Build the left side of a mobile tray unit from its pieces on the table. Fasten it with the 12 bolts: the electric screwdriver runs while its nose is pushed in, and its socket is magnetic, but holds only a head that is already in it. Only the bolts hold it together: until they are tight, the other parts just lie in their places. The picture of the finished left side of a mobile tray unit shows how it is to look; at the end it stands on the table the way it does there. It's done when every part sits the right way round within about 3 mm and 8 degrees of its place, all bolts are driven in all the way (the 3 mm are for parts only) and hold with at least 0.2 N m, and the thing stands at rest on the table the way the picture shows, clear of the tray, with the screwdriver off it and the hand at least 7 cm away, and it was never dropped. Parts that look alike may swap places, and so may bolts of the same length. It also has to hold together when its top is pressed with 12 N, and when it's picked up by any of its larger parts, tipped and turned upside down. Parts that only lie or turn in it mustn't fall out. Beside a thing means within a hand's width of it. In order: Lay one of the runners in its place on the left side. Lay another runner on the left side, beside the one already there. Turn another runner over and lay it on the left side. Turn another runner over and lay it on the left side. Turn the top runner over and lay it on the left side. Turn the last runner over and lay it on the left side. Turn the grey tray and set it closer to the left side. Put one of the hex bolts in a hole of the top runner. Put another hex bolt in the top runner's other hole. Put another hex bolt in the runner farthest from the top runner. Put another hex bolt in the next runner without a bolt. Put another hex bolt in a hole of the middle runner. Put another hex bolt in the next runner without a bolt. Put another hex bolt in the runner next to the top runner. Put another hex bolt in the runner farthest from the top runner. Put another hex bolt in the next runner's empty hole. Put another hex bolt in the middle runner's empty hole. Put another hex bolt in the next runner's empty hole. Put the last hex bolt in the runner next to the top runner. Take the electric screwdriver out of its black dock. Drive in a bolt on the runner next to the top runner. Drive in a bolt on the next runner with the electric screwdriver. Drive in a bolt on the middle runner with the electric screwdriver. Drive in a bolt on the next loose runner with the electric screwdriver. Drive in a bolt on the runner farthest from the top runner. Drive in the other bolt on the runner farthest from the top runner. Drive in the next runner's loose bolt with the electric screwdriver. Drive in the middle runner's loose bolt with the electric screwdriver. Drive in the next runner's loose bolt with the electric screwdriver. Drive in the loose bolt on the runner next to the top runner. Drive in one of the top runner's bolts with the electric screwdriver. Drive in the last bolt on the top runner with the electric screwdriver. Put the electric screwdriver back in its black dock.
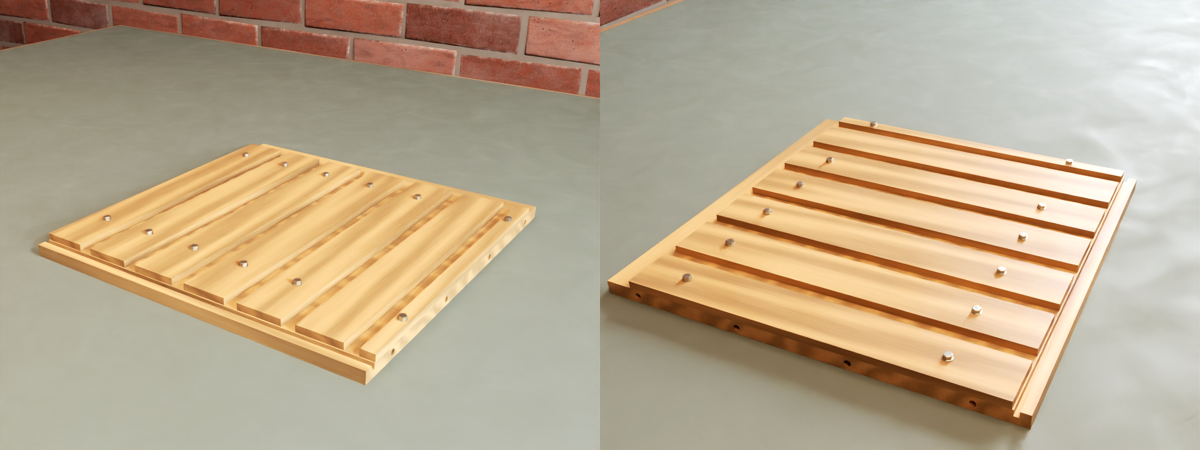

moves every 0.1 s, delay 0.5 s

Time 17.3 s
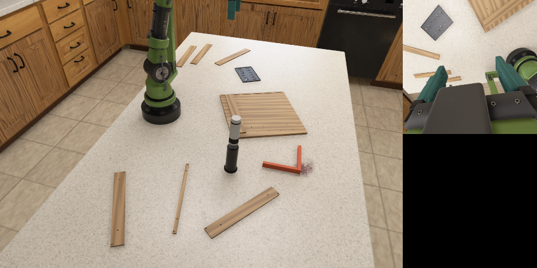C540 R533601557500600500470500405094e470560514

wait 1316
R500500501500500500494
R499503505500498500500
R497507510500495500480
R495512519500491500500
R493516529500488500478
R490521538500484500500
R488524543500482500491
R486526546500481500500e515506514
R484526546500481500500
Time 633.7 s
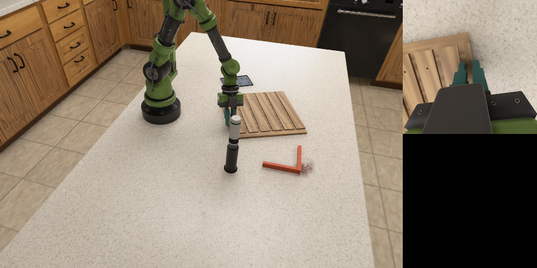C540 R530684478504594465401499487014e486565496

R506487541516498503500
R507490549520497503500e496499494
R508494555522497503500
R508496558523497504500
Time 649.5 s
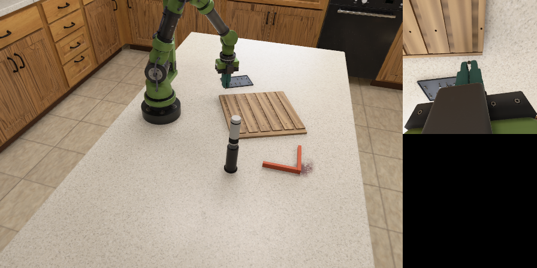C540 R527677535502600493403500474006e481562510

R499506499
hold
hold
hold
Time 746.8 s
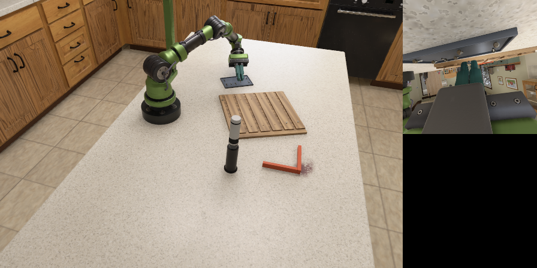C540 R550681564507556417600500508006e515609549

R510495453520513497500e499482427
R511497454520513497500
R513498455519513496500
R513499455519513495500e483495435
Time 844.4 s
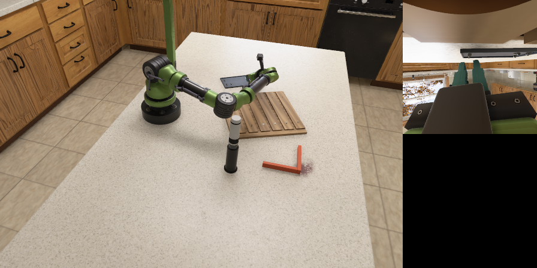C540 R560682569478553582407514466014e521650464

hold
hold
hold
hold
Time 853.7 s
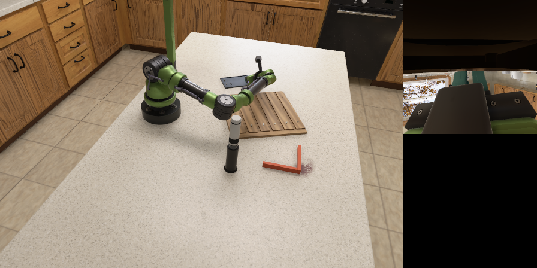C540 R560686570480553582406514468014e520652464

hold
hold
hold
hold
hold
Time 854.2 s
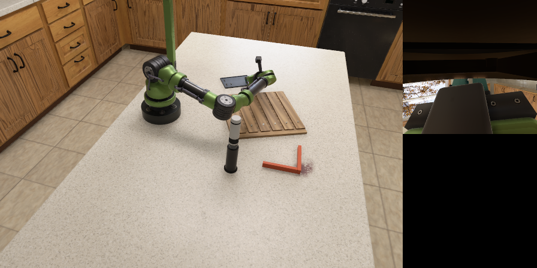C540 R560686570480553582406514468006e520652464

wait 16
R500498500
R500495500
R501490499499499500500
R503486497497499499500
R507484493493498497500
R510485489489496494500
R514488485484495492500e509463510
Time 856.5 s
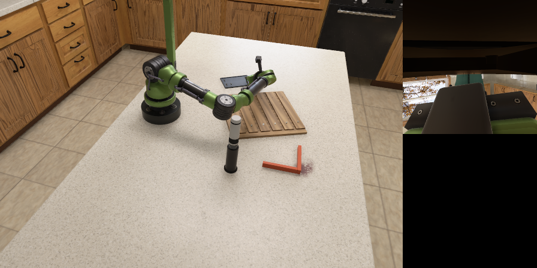C540 R560685570480553582406514468006e520651464

R517492481480494491500
R520495477477494490500
R522498475476494489500
R523500474476494489500
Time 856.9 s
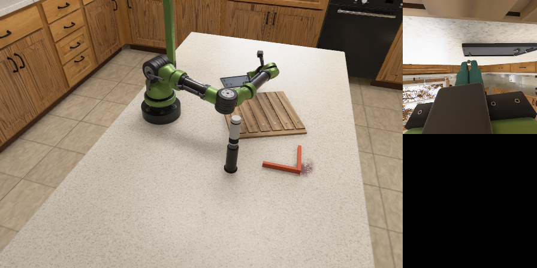C540 R562679567480561576408515464006e523642465

R522500474476495489500e503468523
R522499475476495488500
R523500475476496488500
R523500475476496488500
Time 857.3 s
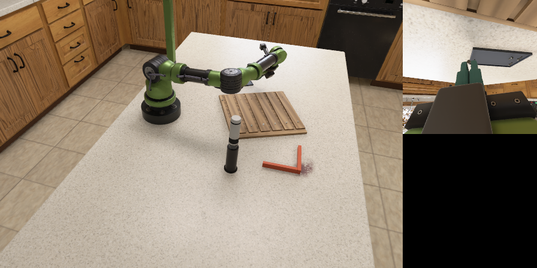C540 R571676558485585551414514451006e526623472

R523501475476497488500
R523503476478497488500
R520507479481498489500e502496518
R515509484485498491500
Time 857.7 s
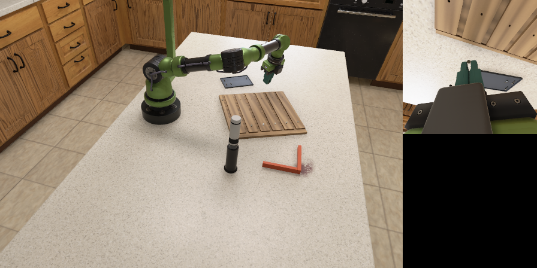C540 R582676546500599514421508440006e526611482

R510511490489499494500
R506510494493499496500
R502509497
R500506499
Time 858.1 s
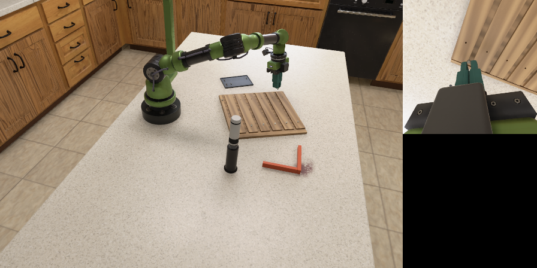C540 R590677537515598486424503435006e527605492

R500503500
hold
hold
hold
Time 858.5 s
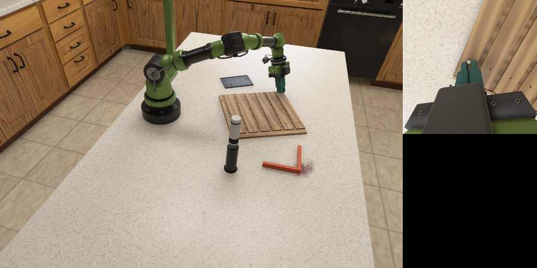C540 R593682534522595476425500434006e528606495

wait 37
R500501500499501499500
R501503500498501498500
R501504501
R501504501
R500503500
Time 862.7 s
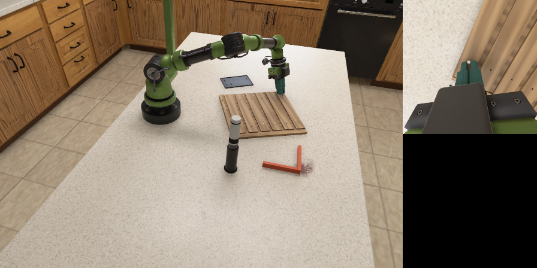C540 R593682534521595476425500434006e528606495

R500503500
hold
R500501500
hold
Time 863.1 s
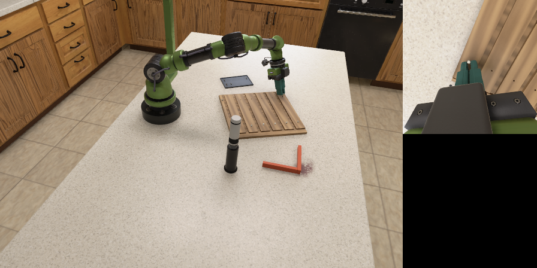C540 R593684534523594474424500435006e528607496

hold
hold
hold
hold
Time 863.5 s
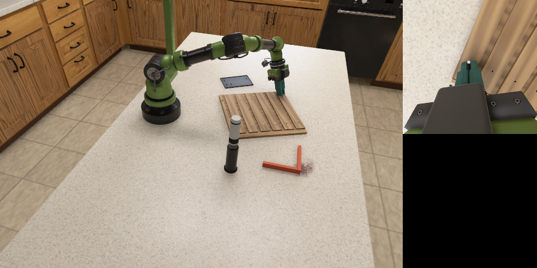C540 R593684534523594474424500435006e528607496

hold
hold
hold
hold
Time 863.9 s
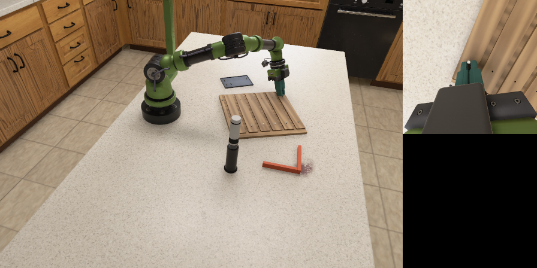C540 R593684534523594474424500435006e528607496

hold
hold
hold
hold
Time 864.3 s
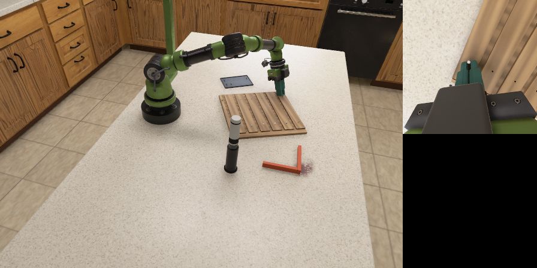C540 R593684534523594474424500435006e528607496

hold
hold
hold
hold
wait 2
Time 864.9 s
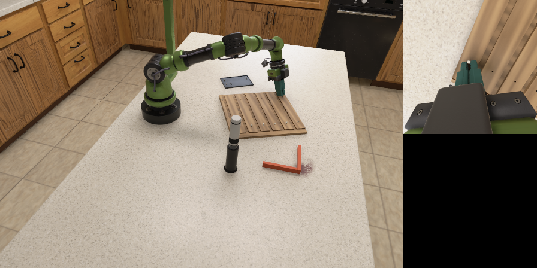C540 R593684534523594474424500435006e528607496

hold
hold
hold
hold
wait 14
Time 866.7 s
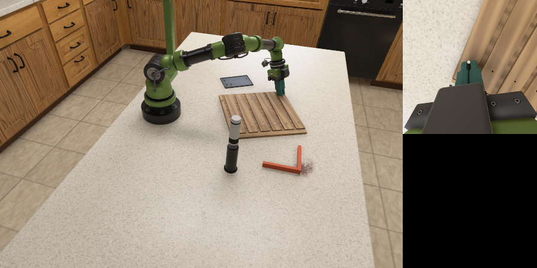C540 R593684534523594474424500435006e528607496

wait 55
R500500500500500500515
R500500500500500500508
hold
hold
hold
hold
hold
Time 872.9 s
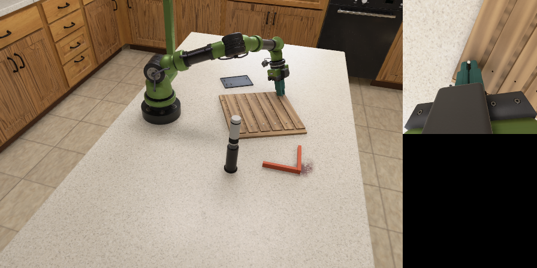C540 R593684534523594474424500435006e528607496

R500497500
R499493501500499500500
R497489502501496501500
R494486505503492502500
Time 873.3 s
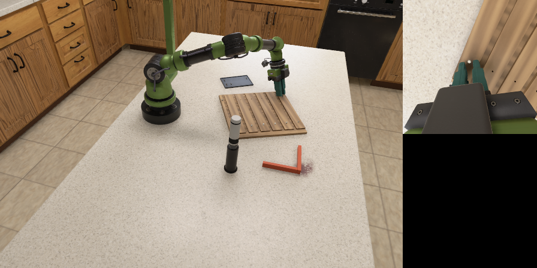C540 R593684534523594474424500435014e528607496

R491486508505487503500
R487488511506483505500e494495483
R483491514507479507500
R480494515508476509500
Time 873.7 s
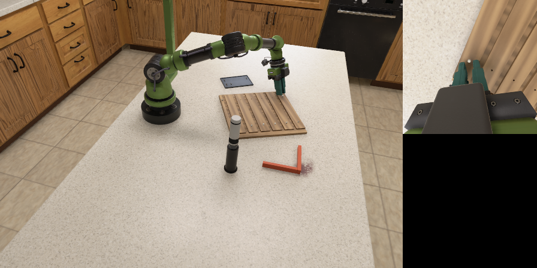C540 R593682534523594475426500433014e527605495

R479495516508475510500
R478496516507475510500
R478496516506475511500e502507495
R478496515505475512500
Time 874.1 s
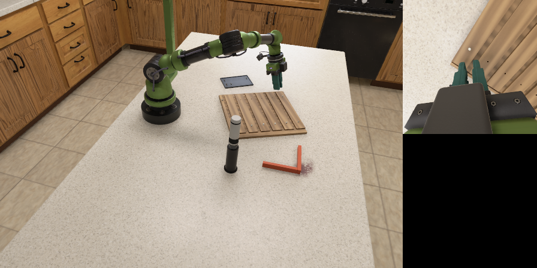C540 R587677539521597488444502417014e525603489

R478498514504475512500
R478499514503475512500
R478499514502475512500
R478499514500475512500
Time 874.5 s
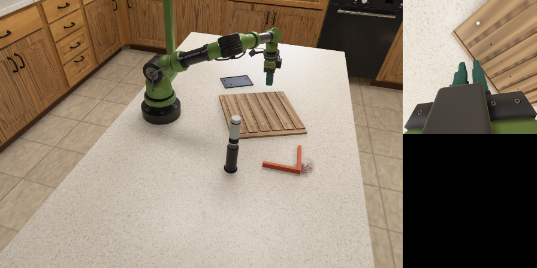C540 R578675546507600504478505403014e524604485

R478499513499475512500e507505522
R478499511498475512500
R478500510497476512500
R478499510496476512500
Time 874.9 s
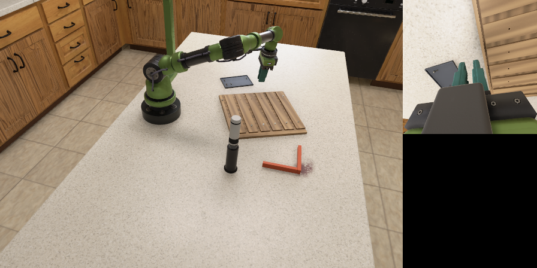C540 R568674552487599507513509401014e526605489

R478500510495476511500
R479500510494475510500
R480501510493475510500
R480501509492476509500e496502538
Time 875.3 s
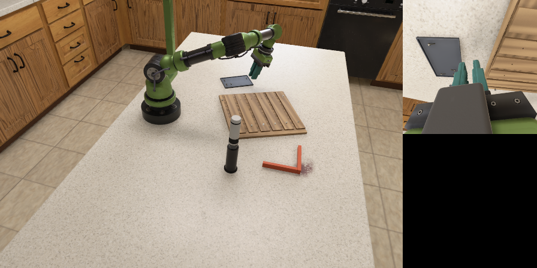C540 R559674557469595496546512412014e528607499

R481502509491476508500
R482502509490476507500
R483502510489476506500
R483502509489476505500
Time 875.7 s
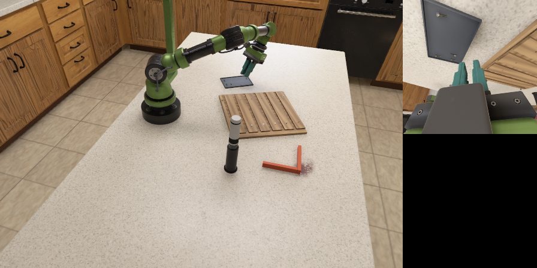C540 R550674561459588475572514432014e528606514

R484503509489477504500
R485504509488477503500
R485506509488476502500e483504532
R485506509488477501500
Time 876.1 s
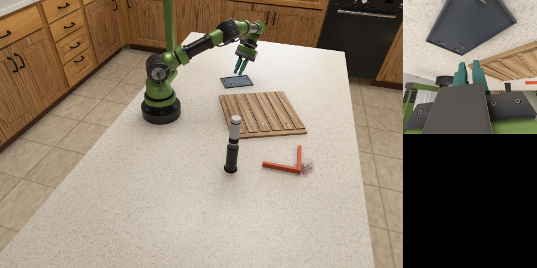C540 R542675565464578449590515459014e524606531

R487507510489479500500
R490508510491482499500
R492510507493486499500
R495511505495491499500
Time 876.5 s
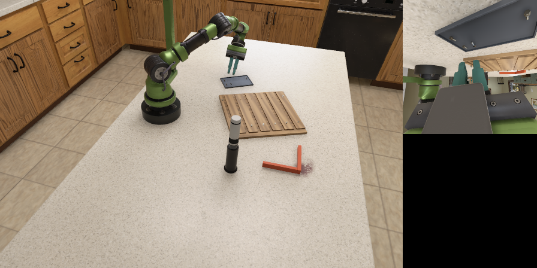C540 R535676569483566426598515490014e517607546

R497509502498495499500
R499506501
R500503500
hold
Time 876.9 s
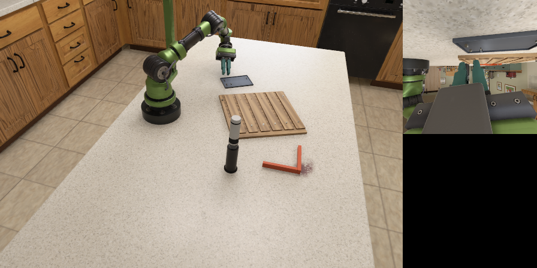C540 R531680572504554416598514514014e510609556

hold
hold
hold
hold
